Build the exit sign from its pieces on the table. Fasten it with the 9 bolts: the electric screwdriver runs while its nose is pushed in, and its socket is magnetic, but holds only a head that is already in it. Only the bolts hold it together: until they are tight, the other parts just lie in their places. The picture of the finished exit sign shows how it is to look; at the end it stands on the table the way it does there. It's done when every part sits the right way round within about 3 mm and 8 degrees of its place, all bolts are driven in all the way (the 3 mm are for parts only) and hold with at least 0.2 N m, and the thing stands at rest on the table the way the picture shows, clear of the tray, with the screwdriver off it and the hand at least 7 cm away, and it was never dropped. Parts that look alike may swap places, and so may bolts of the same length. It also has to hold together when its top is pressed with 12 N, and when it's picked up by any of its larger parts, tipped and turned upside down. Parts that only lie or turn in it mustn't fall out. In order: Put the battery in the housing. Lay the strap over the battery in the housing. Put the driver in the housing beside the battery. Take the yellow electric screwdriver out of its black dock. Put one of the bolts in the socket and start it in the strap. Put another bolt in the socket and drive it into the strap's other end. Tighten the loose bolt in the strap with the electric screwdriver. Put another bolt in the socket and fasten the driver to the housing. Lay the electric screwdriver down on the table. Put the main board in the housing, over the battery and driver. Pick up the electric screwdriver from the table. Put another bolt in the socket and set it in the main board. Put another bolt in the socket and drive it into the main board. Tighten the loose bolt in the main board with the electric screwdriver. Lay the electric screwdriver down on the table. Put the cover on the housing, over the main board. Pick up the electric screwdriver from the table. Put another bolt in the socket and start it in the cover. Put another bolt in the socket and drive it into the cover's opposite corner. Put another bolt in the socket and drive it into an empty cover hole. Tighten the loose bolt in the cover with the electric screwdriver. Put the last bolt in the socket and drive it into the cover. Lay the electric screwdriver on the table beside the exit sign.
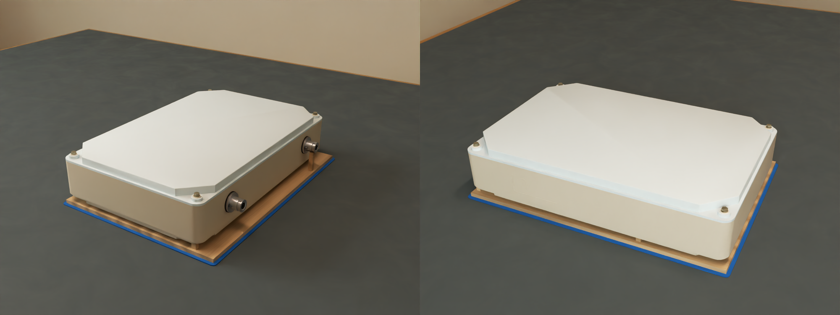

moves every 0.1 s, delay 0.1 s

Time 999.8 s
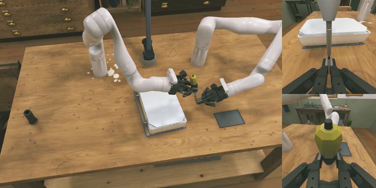C552 R568731438591537522524498403032e460635440 L582767439412545488487500599002e691678495

R502499499
R500499499
hold
hold
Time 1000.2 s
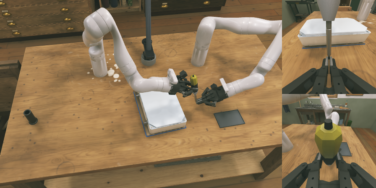C552 R568731438591537522524498403032e460636440 L582767439412545488487500599002e691678495

R501499499
hold
R501499499
hold
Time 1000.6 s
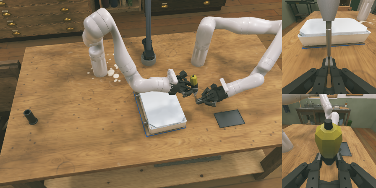C552 R569731438590537522524499403032e460636440 L582767439412545488487500599002e691678495

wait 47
R501500500
R502503500
R503505501
R503505501
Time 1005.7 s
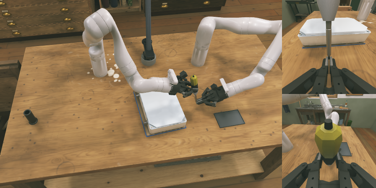C552 R569732438590537522524499403032e460636439 L582767439412546488487500599002e691678495

R502505501
hold
R500502501
R499500501
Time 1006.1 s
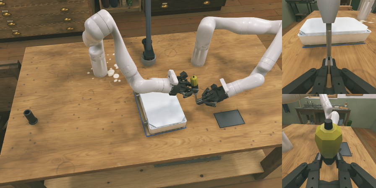C552 R569733438590537522524498403032e461637439 L582768439412546488487500599002e691678495

R498498501
hold
hold
hold
hold
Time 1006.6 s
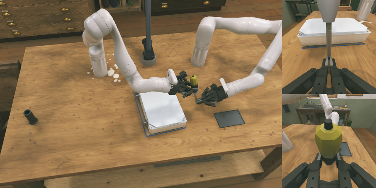C552 R569732438591536522524498403032e460636439 L582767439412545488487500599002e691678495

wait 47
R502503500
R503505500
R503505499
R502504499
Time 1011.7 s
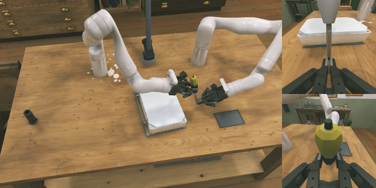C552 R569733438591536522524498403032e461637439 L582767439412546488487500599002e691678495

hold
R501502500
hold
hold
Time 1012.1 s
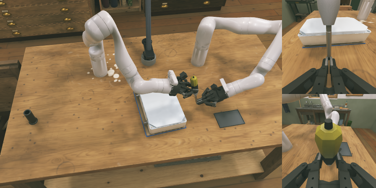C552 R569733438591536522524498403032e461638438 L582767439412546488487500599003e690678495

R501500500
R500498501
hold
hold
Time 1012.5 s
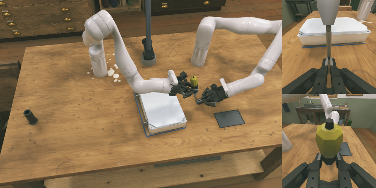C552 R569733438590537522524498403032e461637439 L582767439412546488487500599002e690678495

hold
hold
hold
R502499501
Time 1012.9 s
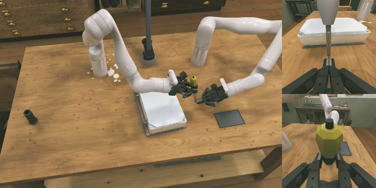C552 R569733438590537521524498403032e461636439 L582767439412545488487500599000e691678495

hold
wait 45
R501497501 L500498500
R498489502 L506495501
R493481506500499500500 L513491502500500500540
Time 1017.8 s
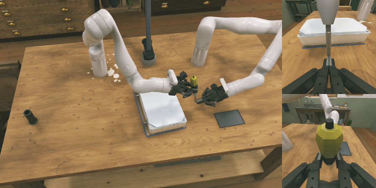C552 R569732438590537522524498403032e461636439 L582767440412545489487500599000e691678495

R484479519499496503500 L521484502500499499540
R476482533498493506500 L521477504500500500540e497474518
R469488543498492507500 L516478503500500500540
R467491544498492508500 L510486501500500500540
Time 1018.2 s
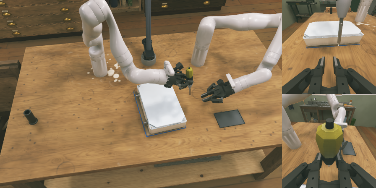C552 R561725448587542527530498405032e456628447 L589759441412546488487501599033e690670501

R468493545498491508500 L504494500500500500529
R470494546497491507500
R473494543497491507500 L500500500
R477493538498492506500
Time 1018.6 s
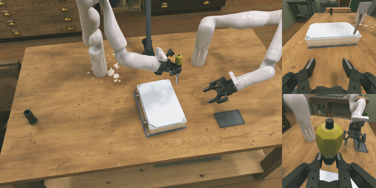C552 R548723467578553535542499409032e451617463 L591756441412546488487501599070e689666504

R483495527499494505500
R488500518499496503500
R494504509
R498505504
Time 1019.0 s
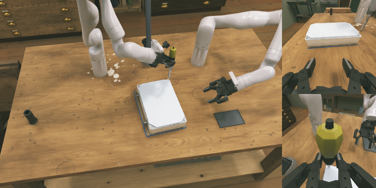C552 R541722477571558539548499412032e448611473 L591756441412546488487500599070e689667504

R500504501
hold
R500500500
hold
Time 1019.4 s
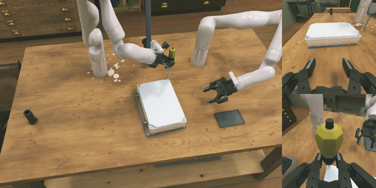C552 R541723478571558539548499412032e448612472 L591756441412546488487500599070e689667504

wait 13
R499501500
R499503499
R499504499
R499503500
R499502501
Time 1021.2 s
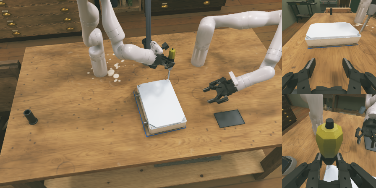C552 R541724477571558539548499412032e449613471 L591756441412546488487500599070e689667504

R499501500
hold
hold
hold
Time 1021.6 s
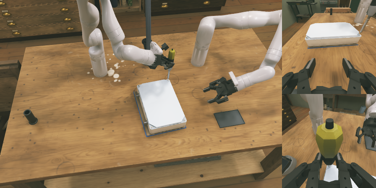C552 R540725477571558539548500412032e449613470 L591756441412546488487500599070e689667504

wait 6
R501499501
R501500501
R501502501
R499503500
R499503500
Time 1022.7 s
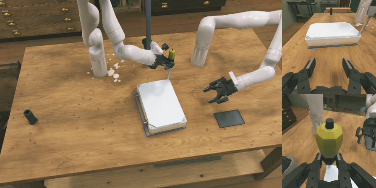C552 R541726478571558539548499412032e449613470 L591756441412546488487500599070e689667504

hold
hold
hold
hold
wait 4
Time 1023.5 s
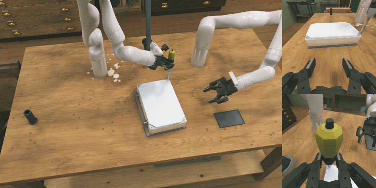C552 R541727478572558539548499412032e450614469 L591756441412546488487500599070e689667504

R500500500
R499502500
R499504500
R499503500
hold
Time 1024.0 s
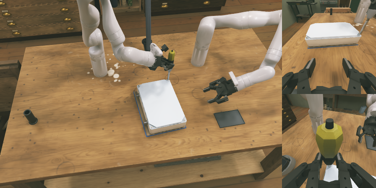C552 R541728478572558539548499412032e450614468 L591756441412546488487500599070e689667504

hold
hold
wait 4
R499502500
R499503500
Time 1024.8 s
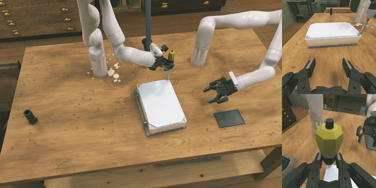C552 R541728478572558539548499412032e450614467 L591756441412546488487500599070e689667504

R499504500
hold
R499503500
hold
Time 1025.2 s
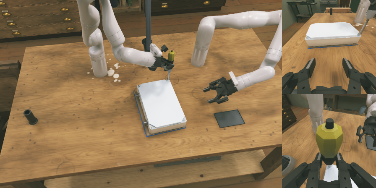C552 R540728478572557539548499412032e450615467 L591756441412546488487500599070e689667504

hold
hold
hold
hold
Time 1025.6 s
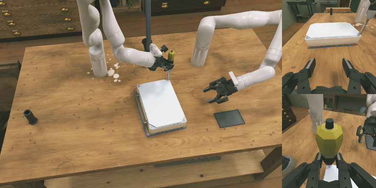C552 R540728478572557539548499412032e450615466 L591756441412546488487500599070e689667504

hold
hold
R499503500
hold
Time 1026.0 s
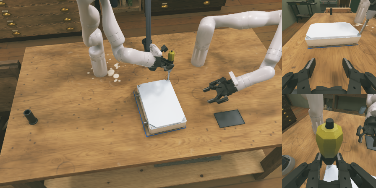C552 R540729478572557539548499413032e450615466 L591756441412546488487500599070e689667504

hold
hold
R500503500
hold
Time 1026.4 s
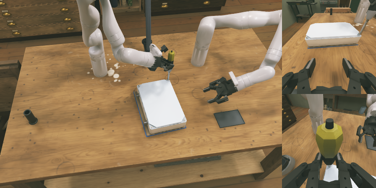C552 R540729478572557539548499412032e450615466 L591756441412546488487500599070e689667504

hold
hold
hold
R499503500
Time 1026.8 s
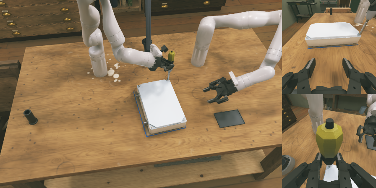C552 R540729478572557539548499412032e450615466 L591756441412546488487500599070e689667504

hold
hold
hold
hold
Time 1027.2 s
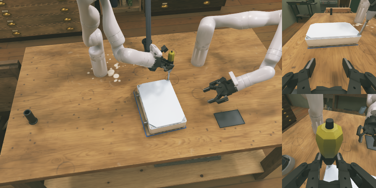C552 R540729478572557539548499412032e450615466 L591756441412546488487500599070e689667504

R499503500
hold
hold
hold
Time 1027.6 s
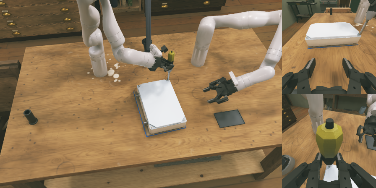C552 R540729478572557539548499412032e450615466 L591756441412546488487500599070e689667504

R499503500
hold
hold
hold
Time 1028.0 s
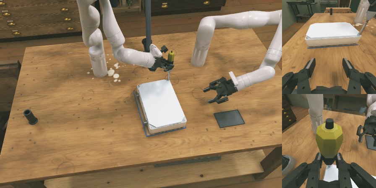C552 R540729478572557539548499413032e450615466 L591756441412546488487500599070e689667504

R499503500
hold
hold
R500503500
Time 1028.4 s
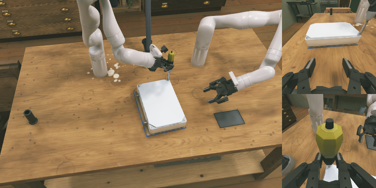C552 R540729478572557539548499413032e451615465 L591756441412546488487500599070e689667504

R500504500
hold
R499503500
R499503500
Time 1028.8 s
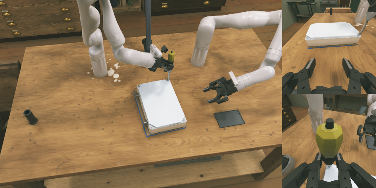C552 R540730478572557539548499412032e451615465 L591756441412546488487500599070e689667504

hold
R499504500
hold
hold
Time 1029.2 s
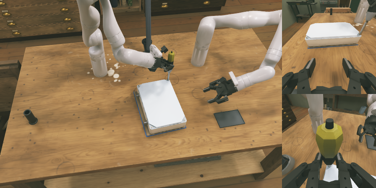C552 R540730478572557539548499413032e451615465 L591756441412546488487500599070e689667504

hold
R499504500
hold
hold
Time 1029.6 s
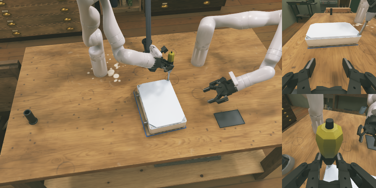C552 R540730478572557539548499412032e451616465 L591756441412546488487500599070e689667504

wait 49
R499502500
R499499501
R499496501
R499494501
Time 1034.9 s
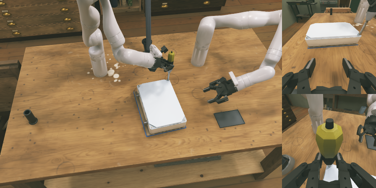C552 R540729478572557539548499412032e451615465 L591756441412546488487500599070e689667504

R496488498500501502500e497491519
R490476494498502505500e493481543
R481476488495503510500
R471489483494504513500
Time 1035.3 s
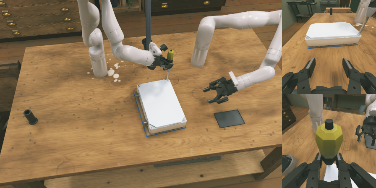C552 R538725477571560537547500412032e449611474 L591756441412546488487500599070e689667504

R464501478493505515500
R462504477492506516500
R461504477492506517500
R461504476493506517500
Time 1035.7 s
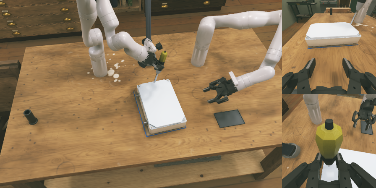C552 R524723469559577526540500409032e443606491 L591756441412546488487500599070e689667504

R460505475493506517500
R460505475493506518500
R460506475494506518500
R460507474494506518500
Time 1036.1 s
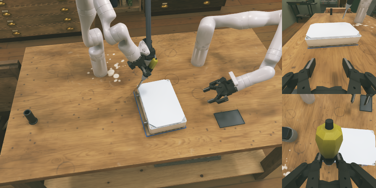C552 R507726460539591514532501405032e439604499 L591756441412546488487500599070e689667504

R460507474494506518500
R461506476495506518500
R463506477496506518500
R464508478496506518500e515502491
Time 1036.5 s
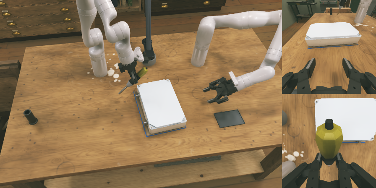C552 R490729450516599505524501403032e440604498 L591756441412546488487500599070e689667504

R467512479496506518500
R471517480496506518500
R475522483497506519500
R478528487497506519500
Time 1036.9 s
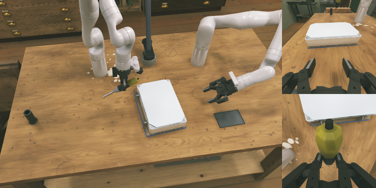C552 R476734441490599500514502401032e448606492 L591756441412546488487500599070e689666504

R482533491497505518500
R485537494498505518500
R487539495499506518500
R488542494499506518500
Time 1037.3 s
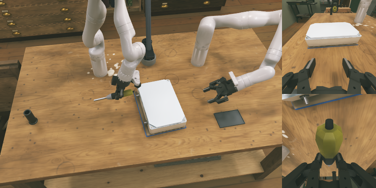C552 R468748437464593500505502400032e466613480 L591756441412546488487500599070e689666504

R490542495499504516500
R493540496500503511500
R496533497500502506500
R498524498
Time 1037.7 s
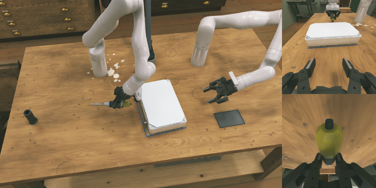C552 R464766435444583503498502400032e490631467 L591756441412546488487500599070e689666504

R500515499
R500508500
R500504501
R501502500
